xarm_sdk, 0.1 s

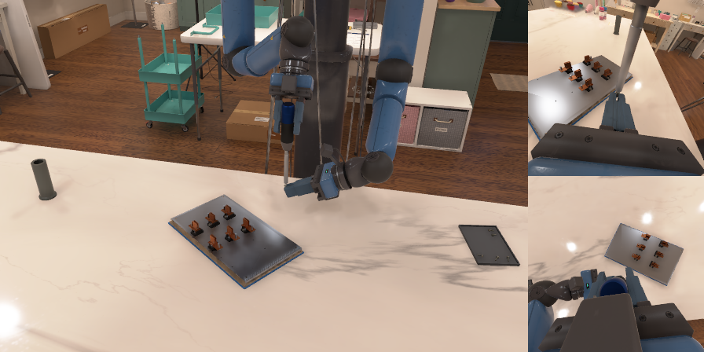R 392 -17 274, 52 1 -86, 0 -100 -1, 35. L 381 -6 99, 1 -91 -42, -100 -1 0, 3. Camera 1369 166 747, -83 -20 -52, -24 97 0
right.set_servo_cartesian([392.4, -17.3, 274.4, -179.2, -31.1, -0.3])
right.set_gripper_position(316)
left.set_servo_cartesian([380.8, -5.7, 98.5, 179.9, -65.3, -89.2])
left.set_gripper_position(24)

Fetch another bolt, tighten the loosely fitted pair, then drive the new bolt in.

right.set_servo_cartesian([391.5, -17.4, 269.2, -179.2, -31.1, -0.3])
right.set_gripper_position(4)
left.set_servo_cartesian([380.6, -5.8, 98.6, 179.9, -65.4, -89.3])
left.set_gripper_position(51)
